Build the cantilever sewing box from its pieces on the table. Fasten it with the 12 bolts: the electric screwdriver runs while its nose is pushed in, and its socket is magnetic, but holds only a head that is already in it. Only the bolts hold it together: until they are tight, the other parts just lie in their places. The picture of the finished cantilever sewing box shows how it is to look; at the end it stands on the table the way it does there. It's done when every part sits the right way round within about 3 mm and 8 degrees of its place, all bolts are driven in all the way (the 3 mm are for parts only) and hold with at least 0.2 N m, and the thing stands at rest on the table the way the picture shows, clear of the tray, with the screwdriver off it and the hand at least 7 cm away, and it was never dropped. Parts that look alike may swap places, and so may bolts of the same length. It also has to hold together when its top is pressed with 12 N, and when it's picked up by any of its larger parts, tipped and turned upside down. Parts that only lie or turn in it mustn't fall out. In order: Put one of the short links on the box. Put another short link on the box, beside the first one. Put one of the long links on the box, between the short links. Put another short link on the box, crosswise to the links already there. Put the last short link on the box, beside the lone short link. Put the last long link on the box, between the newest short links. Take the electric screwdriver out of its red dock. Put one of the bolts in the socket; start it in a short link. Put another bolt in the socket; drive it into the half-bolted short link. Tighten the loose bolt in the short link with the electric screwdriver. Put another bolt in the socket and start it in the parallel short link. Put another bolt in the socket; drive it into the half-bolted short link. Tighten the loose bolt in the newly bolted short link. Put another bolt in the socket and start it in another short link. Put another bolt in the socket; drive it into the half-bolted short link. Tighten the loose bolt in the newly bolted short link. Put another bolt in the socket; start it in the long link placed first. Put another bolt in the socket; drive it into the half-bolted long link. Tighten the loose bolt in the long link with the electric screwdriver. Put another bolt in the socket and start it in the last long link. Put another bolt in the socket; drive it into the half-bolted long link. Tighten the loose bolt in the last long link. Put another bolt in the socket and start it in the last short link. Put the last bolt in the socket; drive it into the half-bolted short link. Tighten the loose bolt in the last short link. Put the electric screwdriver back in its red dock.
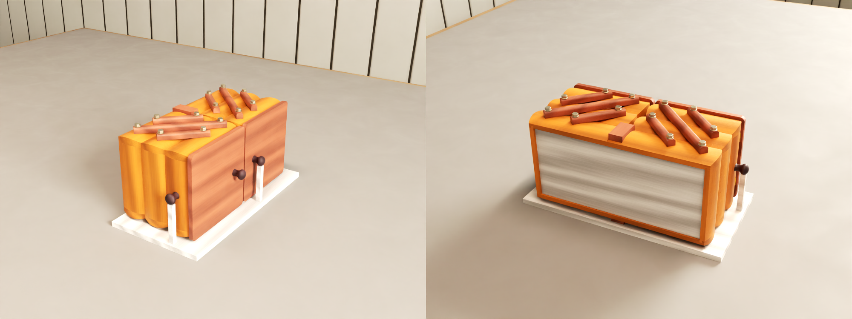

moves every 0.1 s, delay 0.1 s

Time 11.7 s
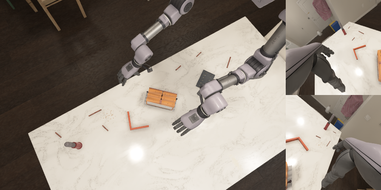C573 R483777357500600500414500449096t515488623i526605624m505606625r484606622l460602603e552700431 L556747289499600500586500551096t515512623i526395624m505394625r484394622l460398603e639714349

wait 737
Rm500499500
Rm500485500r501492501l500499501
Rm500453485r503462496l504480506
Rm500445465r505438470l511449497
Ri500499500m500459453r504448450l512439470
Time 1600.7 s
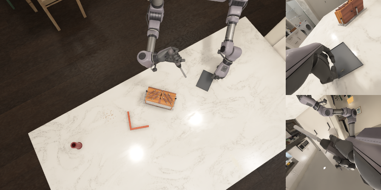C573 R555734364560455434573499568000t565596578i520533576m505529563r490528559l473539571e523753456 L633832387497600500547501588001t516465608i522442610m505456574r489460566l473462560e647742476

L502508502499501497500
L500503500
hold
hold
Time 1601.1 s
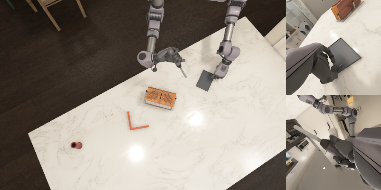C573 R555734364560455434573499568000t565596578i520533576m505529563r490528559l473539571e523753455 L634834387500600499547501588001t516465608i522442610m505456574r489460566l473462560e646742476

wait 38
L498503502
L494507506
L493510506500499500500
L495510503
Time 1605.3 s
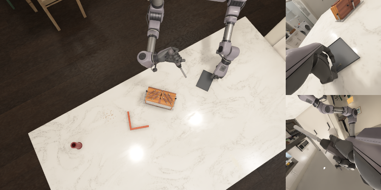C573 R555734364560455434573499568000t565596578i520533576m505529563r490528559l473539571e523753455 L632835389500600500547501588001t516465608i522442610m505456574r489460566l473462560e644742476

L499508500
L500506499
L500504499
L498502497
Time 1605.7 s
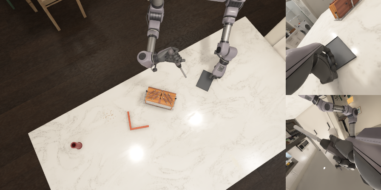C573 R555734364560455434573499568000t565596578i520533576m505529563r490528559l473539571e523753455 L632839389500600500547500588001t516465608i522442610m505456574r489460566l473462560e643743475

L498501496
L497501497
L497501497
L498500497
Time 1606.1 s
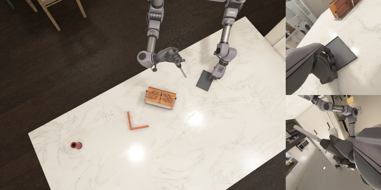C573 R555734364560455434573499568000t565596578i520533576m505529563r490528559l473539571e523753455 L631839388500600499547501588001t516465608i522442610m505456574r489460566l473462560e643744474

L498500496
L498500496
L498501497
hold
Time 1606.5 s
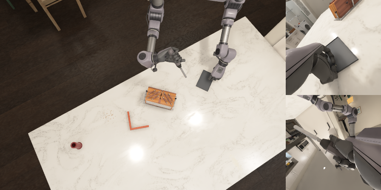C573 R555734364560455434573499568000t565596578i520533576m505529563r490528559l473539571e523753455 L630839386500600500547501588001t516465608i522442610m505456574r489460566l473462560e641744473

hold
hold
hold
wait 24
L500500500500498500500
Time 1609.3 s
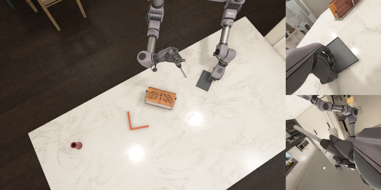C573 R555734364560455434573499568000t565596578i520533576m505529563r490528559l473539571e523753455 L630839386500600499547501588001t516465608i522442610m505456574r489460566l473462560e641744472

L501500500500492500500
L501500501500486500500
L501500501500484500500
L501500500500485500500
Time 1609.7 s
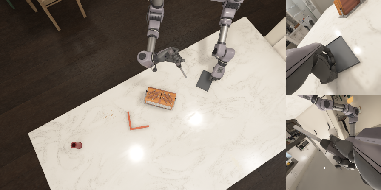C573 R555734364560455434573499568000t565596578i520533576m505529563r490528559l473539571e523753455 L630839386500600500532500595001t516465608i522442610m505456574r489460566l473462560e638744474

L502500499500485500500
L501499500500485499500
L501499501500484499500
L500500501500484500500
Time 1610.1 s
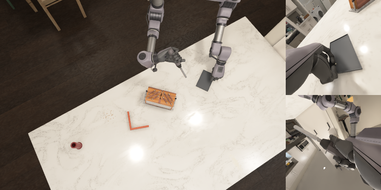C573 R555734364560455434573499568000t565596578i520533576m505529563r490528559l473539571e523753455 L631839386500600500513500599001t516465608i522442610m505456574r489460566l473462560e634744475

L501501500500485500500
L501501500499488500500
L500501500499493500500
L500502501
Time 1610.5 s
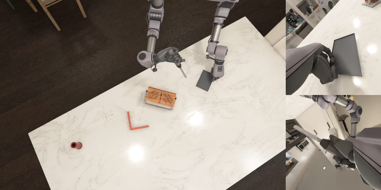C573 R555734364560455434573499568000t565596578i520533576m505529563r490528559l473539571e523753455 L631840387500600500493500600001t516465608i522442610m505456574r489460566l473462560e631743475

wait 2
Lt500499501i500501500
L500501500t500499500i500501499
Lt500496499i500504498m500500498r500500499l500500499
Lt501493497i500507496m500500497r500500497l500500497
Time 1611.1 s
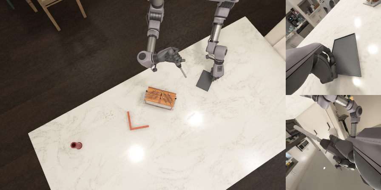C573 R555734364560455434573499568000t565596578i520533576m505529563r490528559l473539571e523753455 L631840387500600500493500600000t516463608i522443609m505456574r489460566l473462560e631743475

L500500500t501493497i500507497m500500497
Lt501494498i500505498m500500497r500500497l500500497
Lt500496499m500500497r500500497l500500498
Lt500495499i499505498m500500497r500500497l500500498
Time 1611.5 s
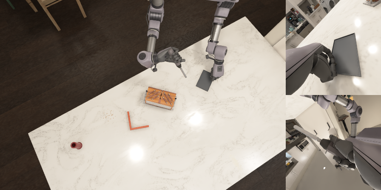C573 R555734364560455434573499568000t565596578i520533576m505529563r490528559l473539571e523753455 L631840387500600500493500600000t516459606i521447608m505456570r489460562l473462556e631743475

Lt500498499i500504498m500500497r500500497l500500498
Lt500502501i500500501m500500497r500499497l500499498
Lt500504502i500498501m500500499r500499500l500499499
Lm500500503r500500503l500500502
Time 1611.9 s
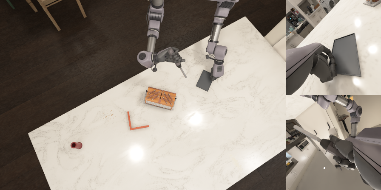C573 R555734364560455434573499568000t565596578i520533576m505529563r490528559l473539571e523753455 L631840387500600500493500600000t516460607i521447609m505456566r488459559l473462554e631743475

Lt500502501m500500504r500500504l500500503
L500499499t500501500i500499500m500500504
L499498500t500502500i500498500m500500504r500500503l500500503
L499498500t500503500i500497500m500500504r500501504l500501503
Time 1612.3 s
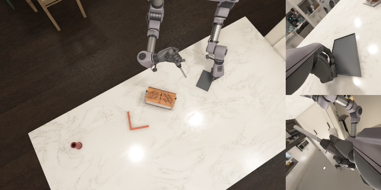C573 R555734364560455434573499568000t565596578i520533576m505529563r490528559l473539571e523753455 L631840386500600500493500600000t516462608i522445609m505456571r489459563l473462556e631743475

hold
hold
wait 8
L500498500
L500496500
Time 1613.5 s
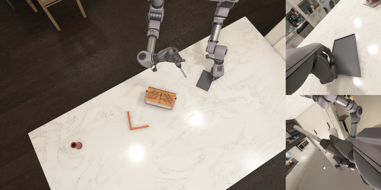C573 R555734364560455434573499568000t565596578i520533576m505529563r490528559l473539571e523753455 L631839387500600500493500600001t515465608i522442609m505456574r489460566l473463559e631743476

L500493500
L501490500
L503488500
L504488500
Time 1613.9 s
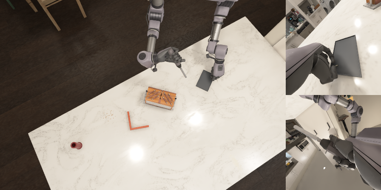C573 R555734364560455434573499568000t565596578i520533576m505529563r490528559l473539571e523753455 L631836387500600500493500600001t515465608i522442609m505456574r489460566l473463559e630742477

L504490500
L503493500
hold
hold
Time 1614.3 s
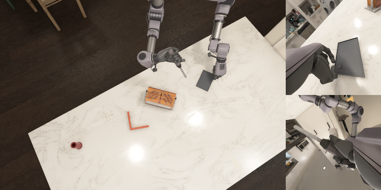C573 R555734364560455434573499568000t565596578i520533576m505529563r490528559l473539571e523753455 L633832387500600500493500600001t515465608i522442609m505456574r489460566l473463559e631741479

hold
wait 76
L500499500500501500500
L501499500500503500500
R501500500 L501499499500507500500
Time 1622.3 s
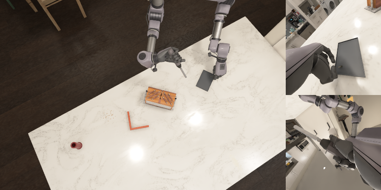C573 R555734364560455434573499568000t565596578i520533576m505529563r490528559l473539571e523753455 L633832387500600500494500600001t515465608i522442609m505456574r489460566l473463559e631741479

L500498499500513500500
L499498499500517500500
L499498499500519500500
L499500498500518500500
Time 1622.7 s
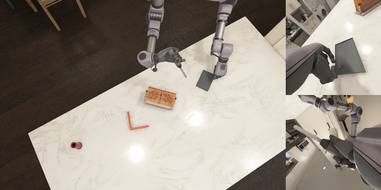C573 R555735364560455434573499568000t565596578i520533576m505529563r490528559l473539571e523753456 L633831386500600499513501599001t515465608i522442609m505456574r489460566l473463559e634741479

L499502498500515500500
L500504499500510500500
L500505500501505501500
L500505501
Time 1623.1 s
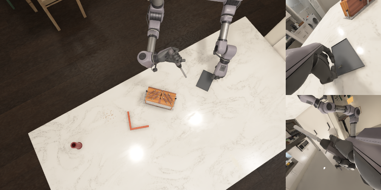C573 R555735364560455434573499568000t565596578i520533576m505529563r490528559l473539571e523753456 L633832386500600499531501595001t515465608i522442609m505456574r489460566l473463559e639742478

L500503500
L500502500500500500500
hold
hold
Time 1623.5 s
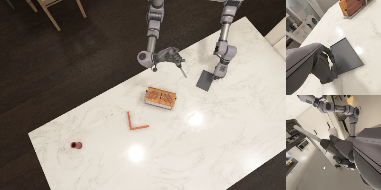C573 R555735364560455434573499568000t565596578i520533576m505529563r490528559l473539571e523753456 L633834386499600500532500595001t515465608i522442609m505456574r489460566l473463559e640742477

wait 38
L498503501
L495508502500499500500
R499500500 L494511502
L497511501
